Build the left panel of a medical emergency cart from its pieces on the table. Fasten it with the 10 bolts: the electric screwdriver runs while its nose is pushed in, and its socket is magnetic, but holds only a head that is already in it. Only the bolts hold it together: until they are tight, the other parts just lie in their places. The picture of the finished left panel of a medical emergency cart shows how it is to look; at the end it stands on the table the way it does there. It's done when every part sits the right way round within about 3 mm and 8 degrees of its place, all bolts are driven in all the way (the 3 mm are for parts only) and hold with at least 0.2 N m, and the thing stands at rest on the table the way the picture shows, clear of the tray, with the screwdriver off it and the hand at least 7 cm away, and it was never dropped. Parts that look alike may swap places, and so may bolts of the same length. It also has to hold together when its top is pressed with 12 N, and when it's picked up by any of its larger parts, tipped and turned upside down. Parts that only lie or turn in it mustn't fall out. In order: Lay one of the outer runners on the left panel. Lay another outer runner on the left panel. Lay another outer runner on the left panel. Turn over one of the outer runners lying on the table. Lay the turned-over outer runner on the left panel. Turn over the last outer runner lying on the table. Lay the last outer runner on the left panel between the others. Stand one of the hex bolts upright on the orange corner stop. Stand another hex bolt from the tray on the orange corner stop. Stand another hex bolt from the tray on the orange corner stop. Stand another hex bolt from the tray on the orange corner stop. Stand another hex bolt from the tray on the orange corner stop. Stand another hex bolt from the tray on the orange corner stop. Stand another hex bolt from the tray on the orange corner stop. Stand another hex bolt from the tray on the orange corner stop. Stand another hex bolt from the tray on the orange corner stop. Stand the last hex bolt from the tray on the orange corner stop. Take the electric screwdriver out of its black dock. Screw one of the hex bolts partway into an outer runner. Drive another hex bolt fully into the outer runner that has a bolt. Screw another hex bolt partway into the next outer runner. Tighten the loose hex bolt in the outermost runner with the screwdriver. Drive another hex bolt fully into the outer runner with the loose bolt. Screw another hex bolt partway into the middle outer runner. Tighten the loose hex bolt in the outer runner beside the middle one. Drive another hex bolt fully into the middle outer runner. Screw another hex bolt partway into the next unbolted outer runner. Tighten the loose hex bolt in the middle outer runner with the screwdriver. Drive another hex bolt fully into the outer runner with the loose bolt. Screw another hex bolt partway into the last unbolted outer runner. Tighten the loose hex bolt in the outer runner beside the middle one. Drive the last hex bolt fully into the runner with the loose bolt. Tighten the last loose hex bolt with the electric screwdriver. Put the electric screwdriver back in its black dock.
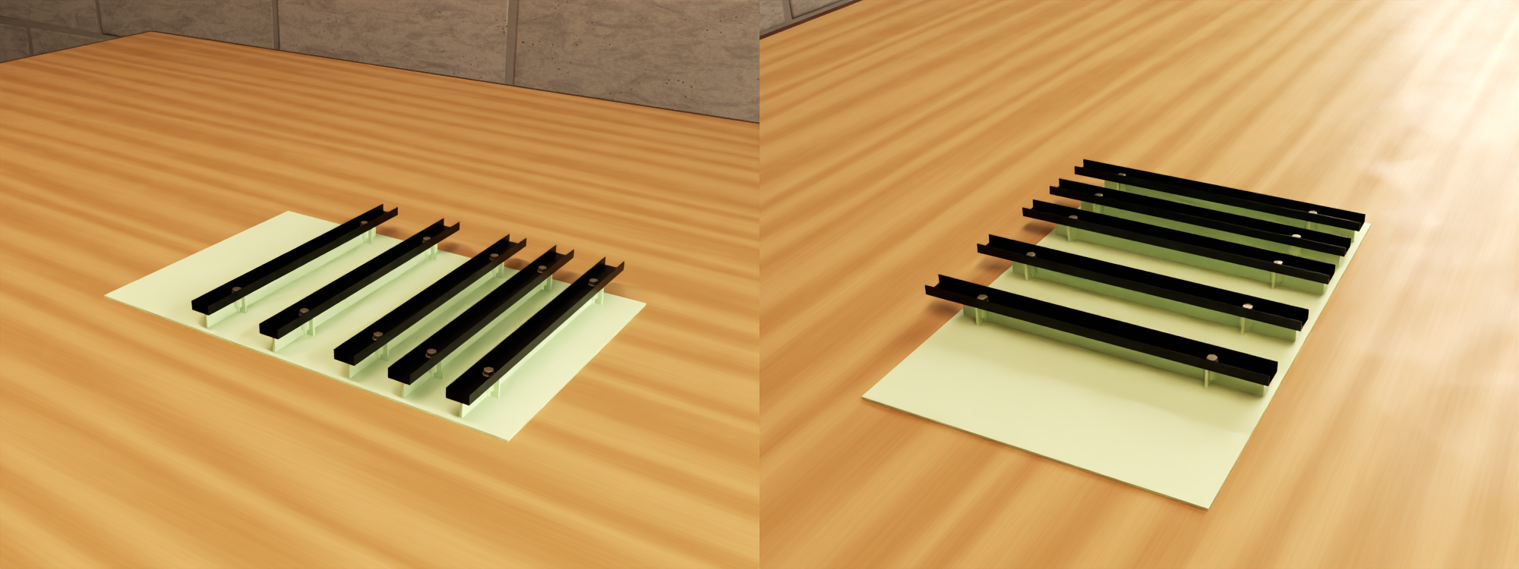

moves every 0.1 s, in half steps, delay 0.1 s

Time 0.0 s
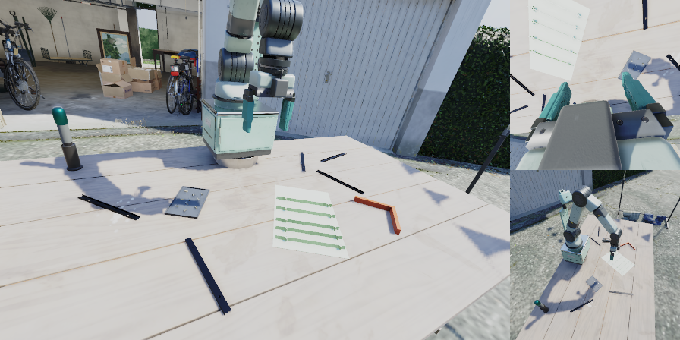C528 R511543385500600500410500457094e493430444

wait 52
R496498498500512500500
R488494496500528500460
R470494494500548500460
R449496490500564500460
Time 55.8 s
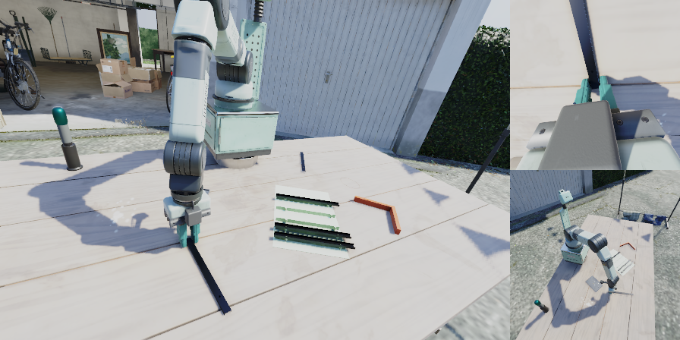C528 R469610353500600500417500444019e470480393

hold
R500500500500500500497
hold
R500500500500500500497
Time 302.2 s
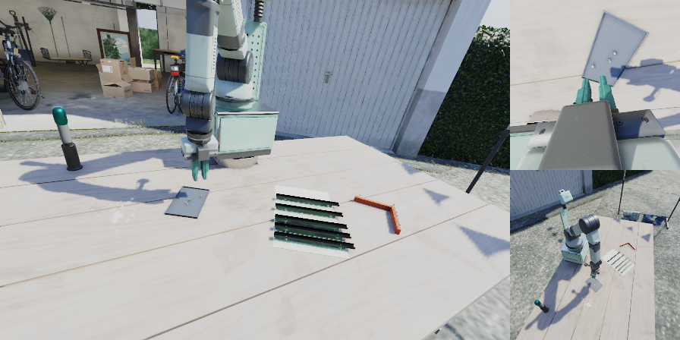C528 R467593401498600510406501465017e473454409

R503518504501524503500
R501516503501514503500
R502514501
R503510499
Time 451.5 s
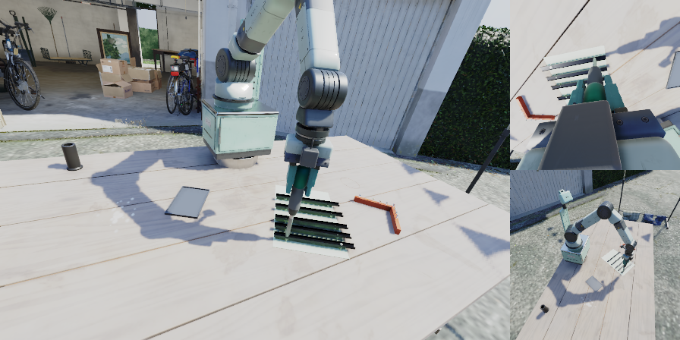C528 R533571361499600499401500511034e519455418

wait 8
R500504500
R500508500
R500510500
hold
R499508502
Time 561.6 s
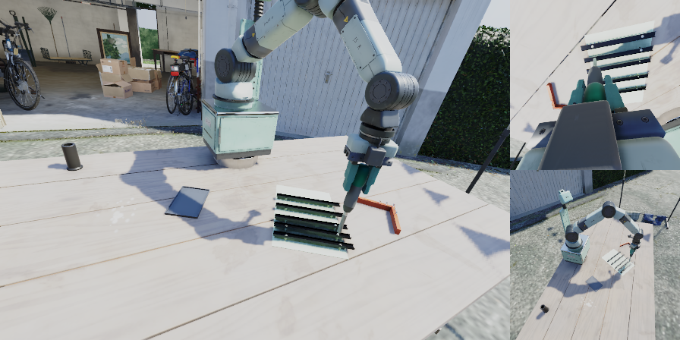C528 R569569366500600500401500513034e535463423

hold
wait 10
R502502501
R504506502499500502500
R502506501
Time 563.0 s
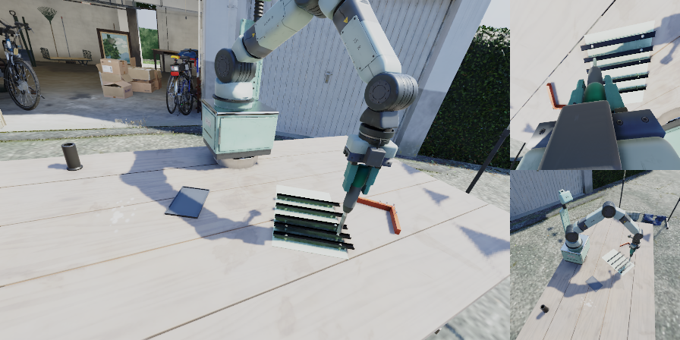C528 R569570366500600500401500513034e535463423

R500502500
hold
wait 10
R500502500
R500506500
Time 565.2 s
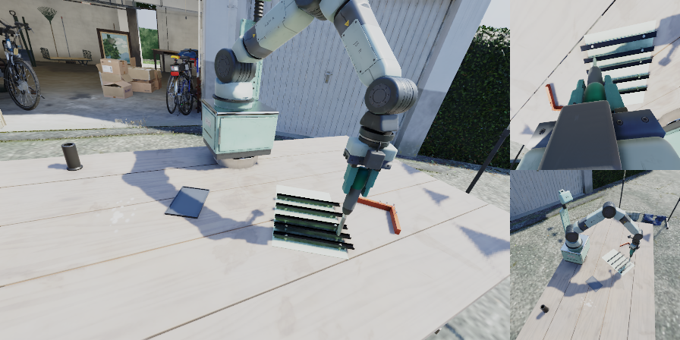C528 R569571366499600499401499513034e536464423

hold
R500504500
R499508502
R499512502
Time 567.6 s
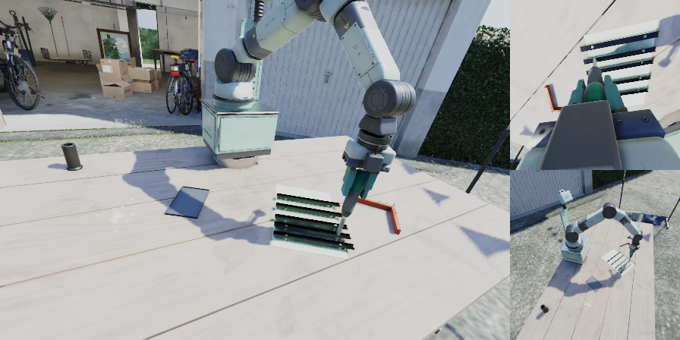C528 R569573366499600499401499513034e537465422

R500508500
hold
hold
hold
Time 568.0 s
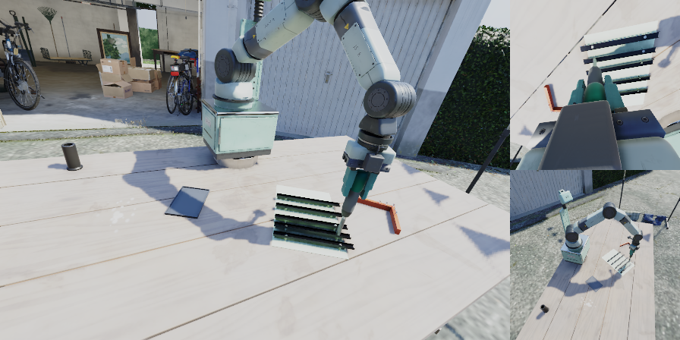C528 R569573366499600499401499512034e537465422

hold
hold
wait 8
R504504500500500504500
R511498496500500509500
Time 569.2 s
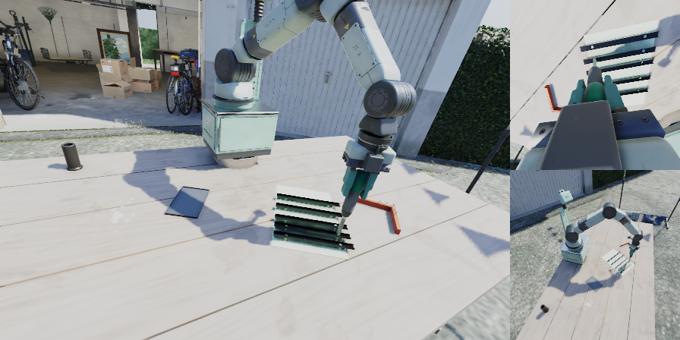C528 R569573366499600500401499513034e537465422

R517498497501500512500
R522502496501500516500
R530504495503500521500
R532504494502500523500
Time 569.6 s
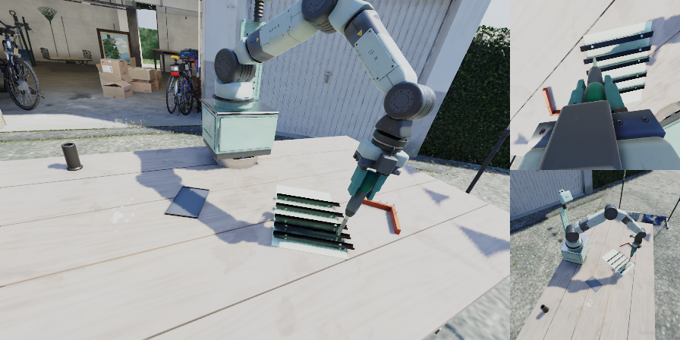C528 R574572365484599502402484512034e545474423

R535506497502500523500
R537506498501500525500
R533508496502500523500
R528508494501500521500
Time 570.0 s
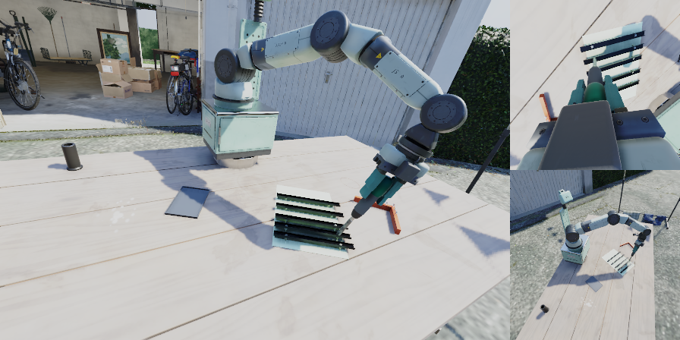C528 R581574365467594504406467512034e551487422

R521508490501500516500
R514508494500500513500
R507506499500498509500
R504500502
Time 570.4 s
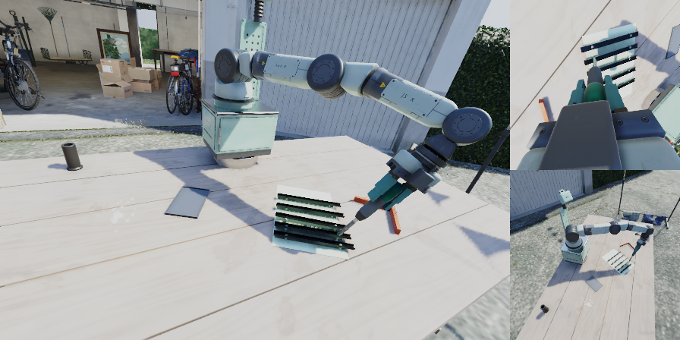C528 R585575364455589506411455511034e552515416

R503496499
R503494499
hold
R500496500
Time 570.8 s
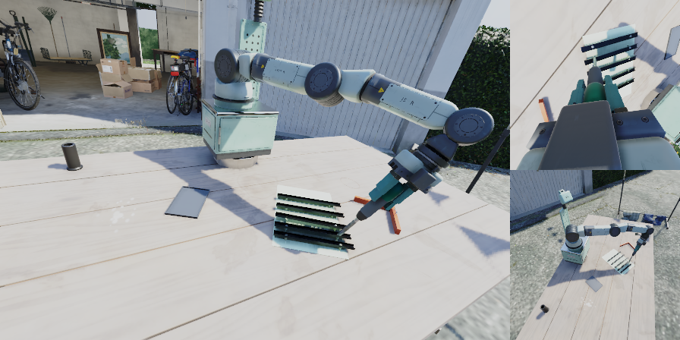C528 R585575364455589505411455511034e552516416

hold
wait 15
R500496500
R502480501
R505462503500498496500
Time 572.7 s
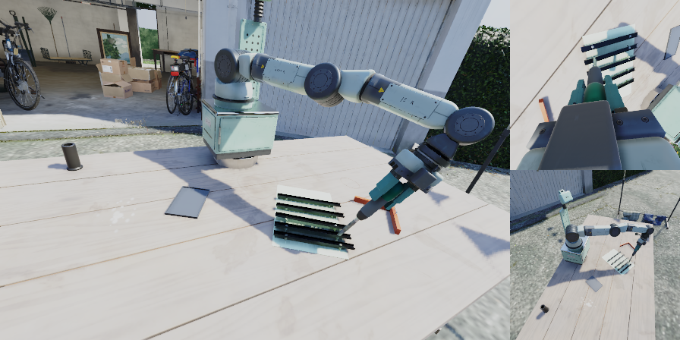C528 R585575364455589505411455511034e552517416

R513454513501494489500
R521458530501492485500
R525464539502492483500
R537466552501490480500
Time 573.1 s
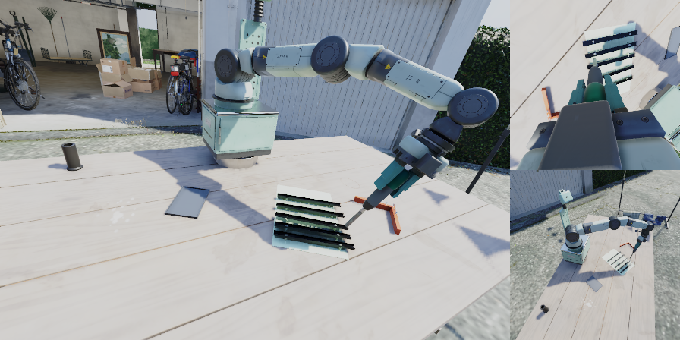C528 R588567367462592504408462507034e554497421

R550470565502490479500
R557478569501490480500
R559484565501490480500
R558488567500490482500
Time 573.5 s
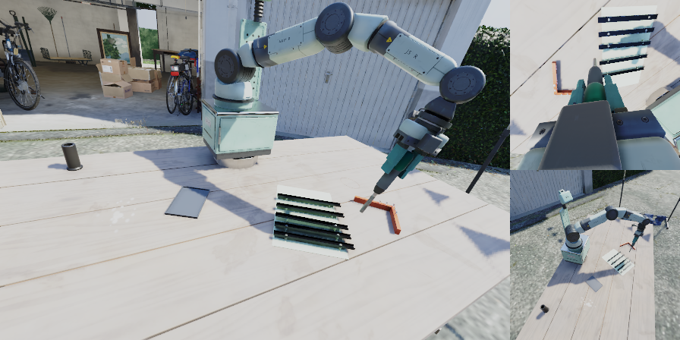C528 R598561380476597502403476500034e555480431

R557492569500490482500
R552496571500490482500
R547500571497492483500
R539506560498492486500
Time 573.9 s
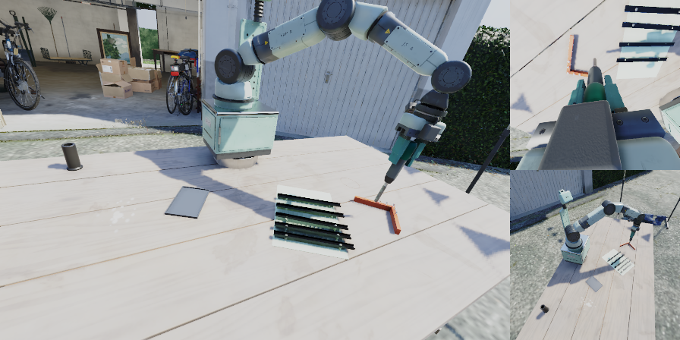C528 R611560395490600501401490492034e555472440

R532514547500492487500
R521518529500496491500
R513518518
R505516507
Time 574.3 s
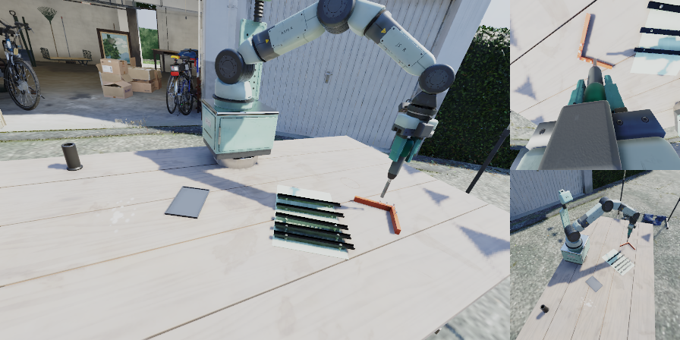C528 R618563406500600499401500487034e556470446

R502512501
R500508500
R498504499
hold
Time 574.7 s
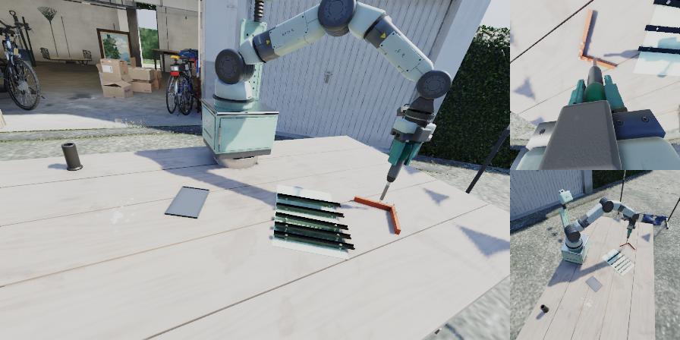C528 R619566406500600500401500488034e557471445

hold
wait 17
R501500503
R508506511
R512508517501500498500
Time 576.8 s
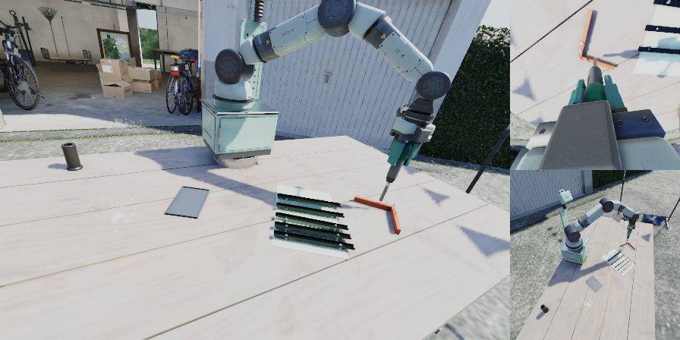C528 R619566406500600500401500488034e557471445

R509504513
hold
hold
hold
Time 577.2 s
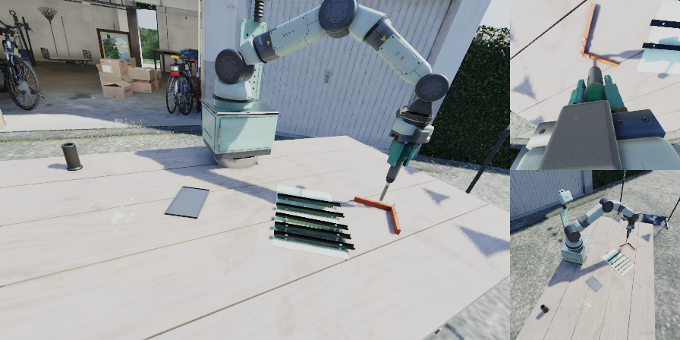C528 R620568409501600500401501488034e558472446

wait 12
R500500500
R500506500
R500508500
R500504500
hold
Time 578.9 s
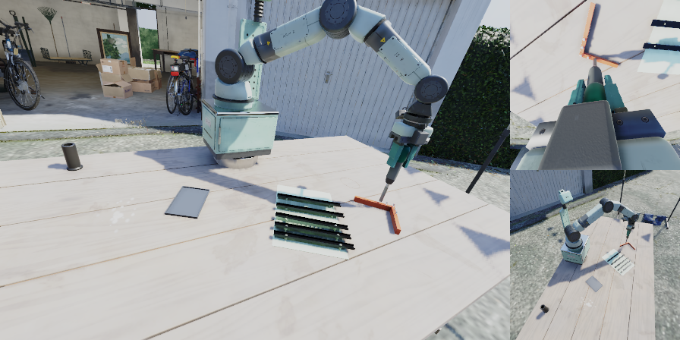C528 R620569409501600500401501488034e558472446

hold
hold
hold
hold
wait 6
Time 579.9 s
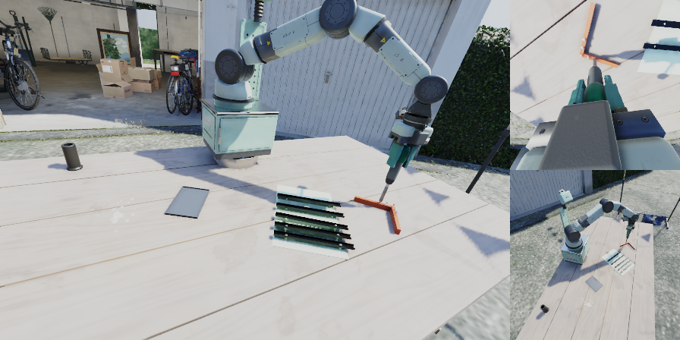C528 R620569409501600500401501488034e558472446

hold
R500496500
R498478499
R494458495500502500500
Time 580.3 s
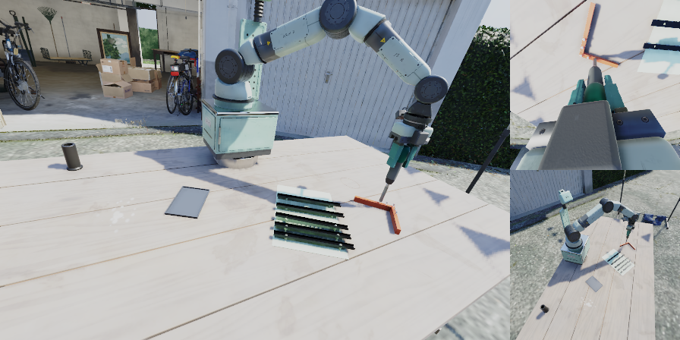C528 R620568409500600500401500488034e558471446

R470452480500506500500
R439460470500512500500
R418468463500512500500
R409476463500510500500
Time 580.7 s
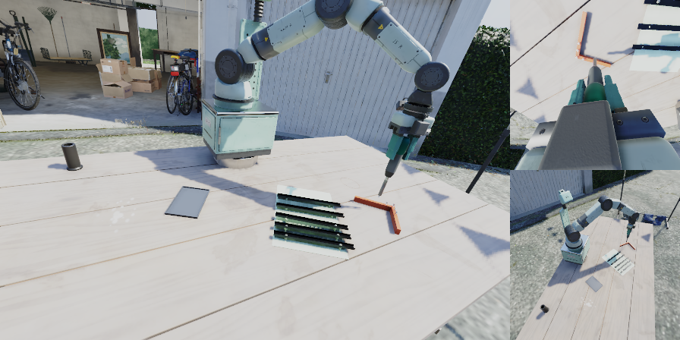C528 R613560405501600500400501492034e553464446

R408484465500510500500
R407488467499508502500
R408494470499508502500
R407498467500508500500
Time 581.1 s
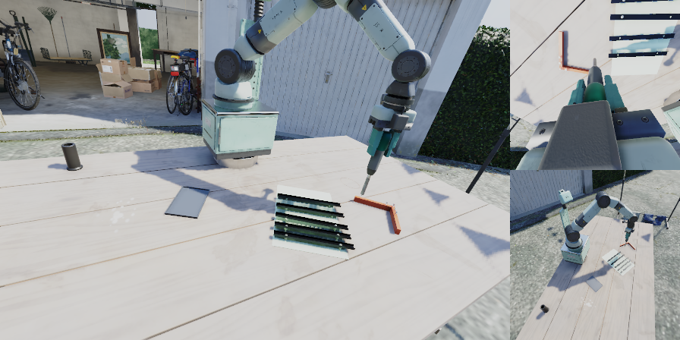C528 R590557397501600499400501500034e539451443

R403498465502506501500
R403496467502506501500
R403498465500508500500
R407502467499508502500
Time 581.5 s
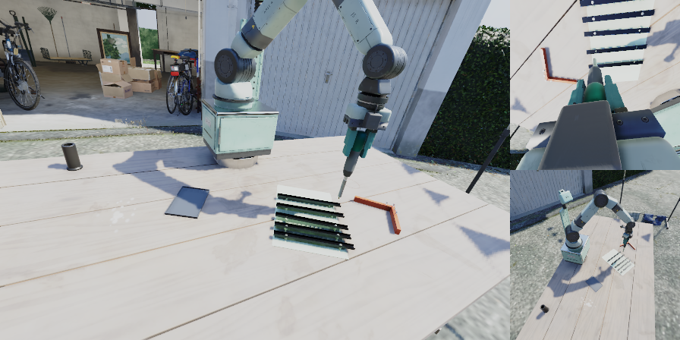C528 R569556389501600500400501506034e529445439

R406508469499508502500
R407510471500506500500
R411516478500506500500
R416520480500506500500
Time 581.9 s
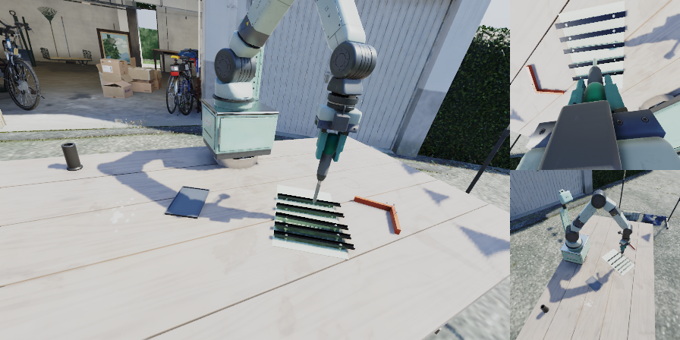C528 R548559383501600499401501511034e521443435

R436522486
R454524488
R475526492
R488524496
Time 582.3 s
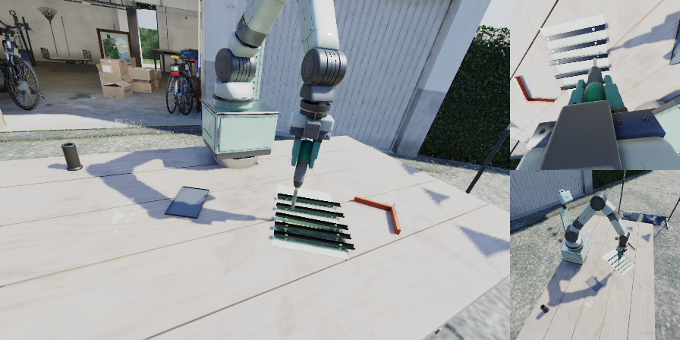C528 R535564380501600499401501513034e517444430

R496518500
R500510500
R502506501
hold
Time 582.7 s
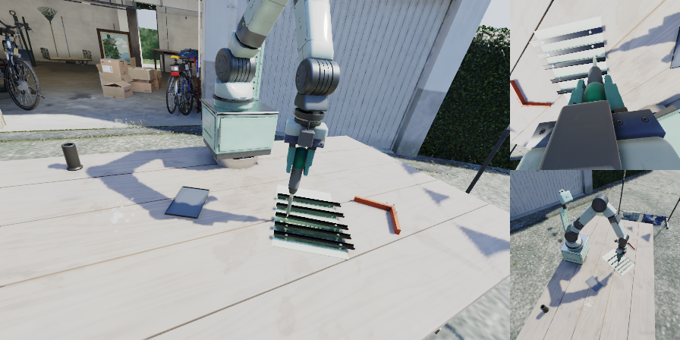C528 R535568380500600499401501513034e518446428

hold
hold
hold
R500500500
hold
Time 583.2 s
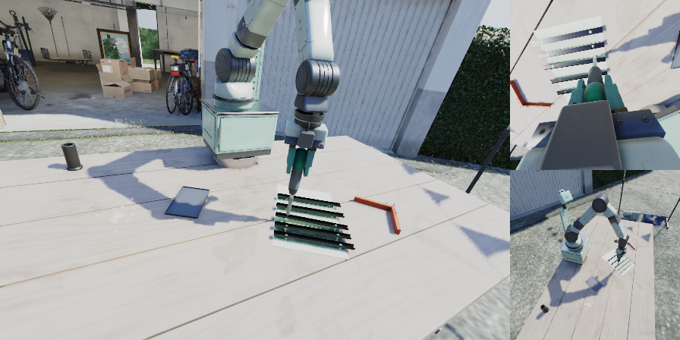C528 R535569380500600499401501513034e518446428

hold
hold
hold
hold
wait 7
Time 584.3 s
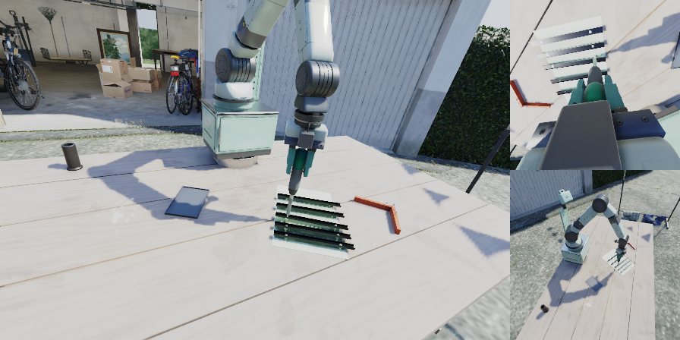C528 R535569380500600499401501513034e518446428

hold
R500494500
R500492500
R500492500
R500494500
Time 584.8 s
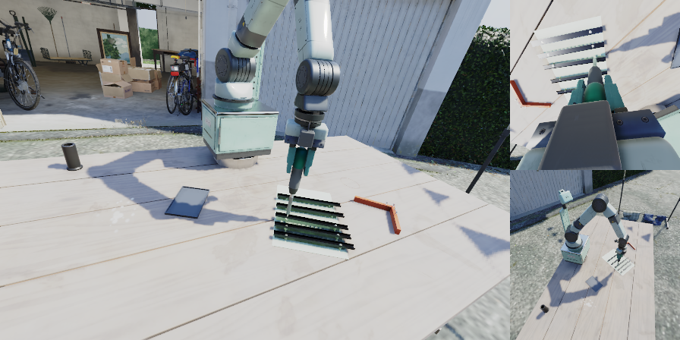C528 R535568380500600499401501513034e518446429

hold
hold
hold
hold
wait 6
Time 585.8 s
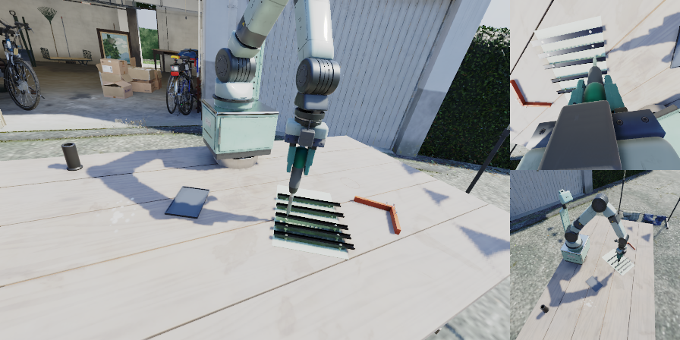C528 R535567380500600499401501513034e518445429

hold
hold
hold
hold
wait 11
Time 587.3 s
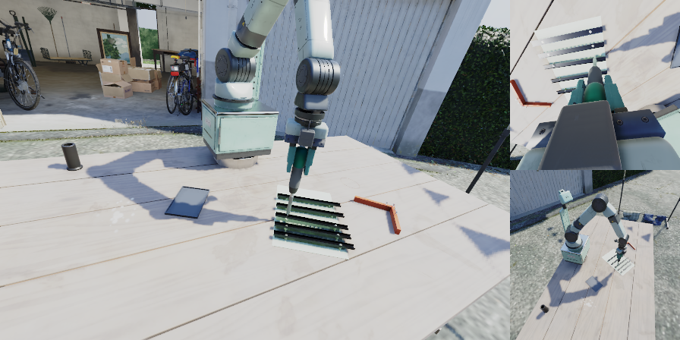C528 R535567380500600499401501513034e518445429

hold
hold
hold
hold
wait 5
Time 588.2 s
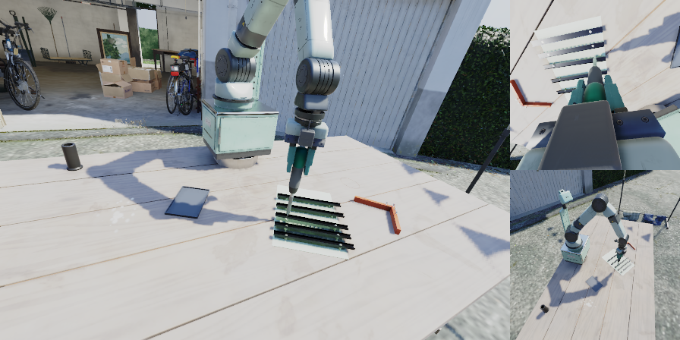C528 R535567380500600499401501513034e518445429

hold
hold
hold
hold
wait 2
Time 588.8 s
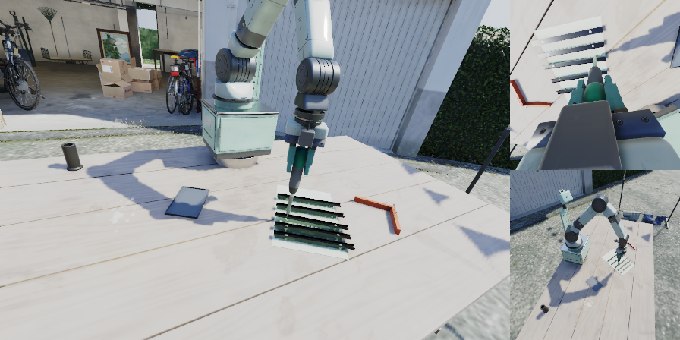C528 R535567380500600499401501513034e518445429

hold
hold
hold
hold
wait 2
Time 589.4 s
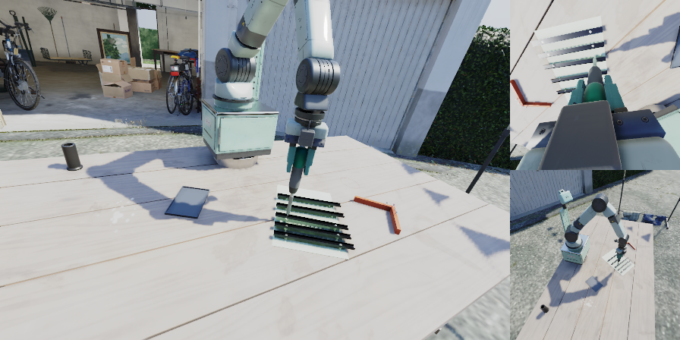C528 R535567380500600499401501513034e518445429

hold
hold
hold
hold
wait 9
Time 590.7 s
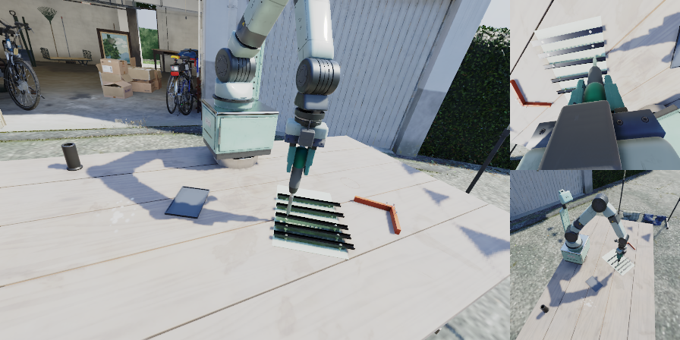C528 R535567380500600499401501513034e518445429

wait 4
R501498507
R503498513
R502504510
R500512504
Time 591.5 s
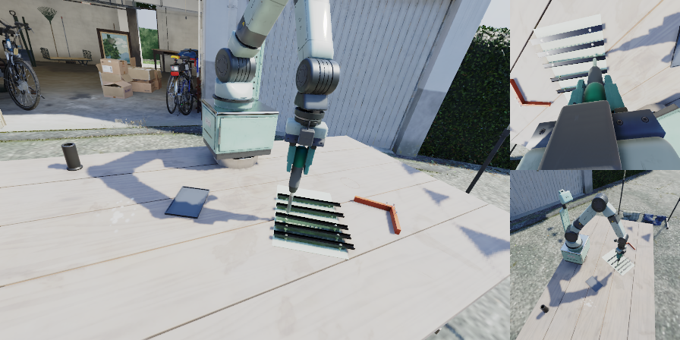C528 R535567381500600499401501513034e518445430

R499512502
R500504500
R501498498
R500498496
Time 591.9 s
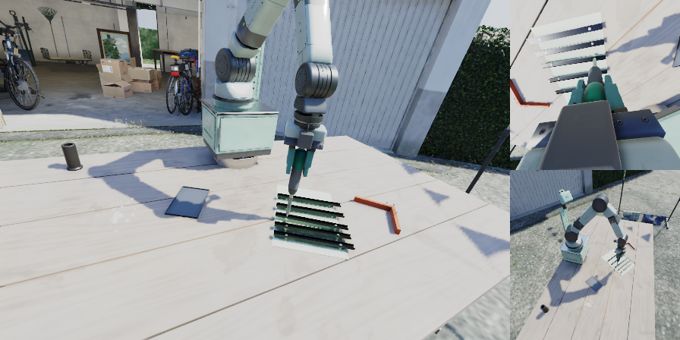C528 R535570382500600499401501513034e519446429

R497498492
R497498492
R497498492
R497498492
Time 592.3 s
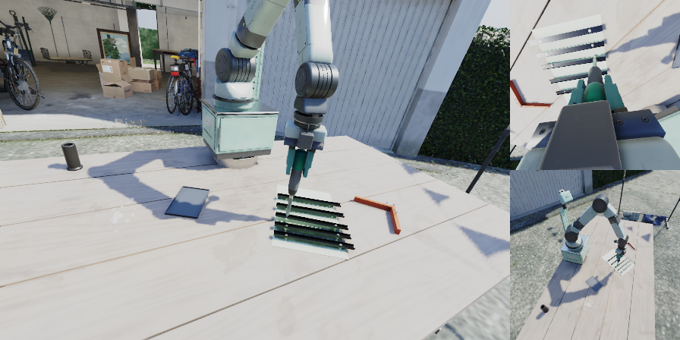C528 R535570380500600499401501513034e518446428

R497498492
R498498495
R499498497
hold
